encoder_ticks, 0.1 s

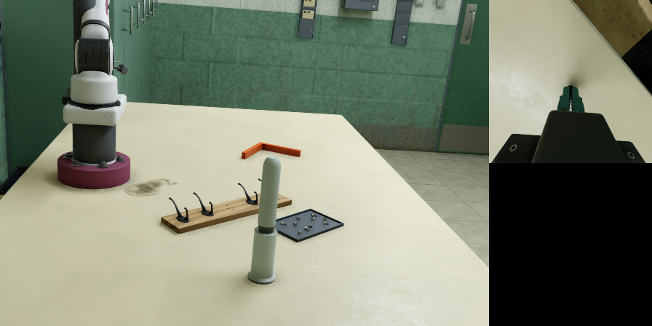R joints -97 51 85 -13 50 -133, -60 464 788, 0 0 -100, -61 79 0, 4. Camera 238 -1351 1252, 9 95 -31, 99 -7 8
939,2633,3018,1896,2621,532,4

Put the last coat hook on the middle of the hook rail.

953,2604,3023,1895,2628,538,0
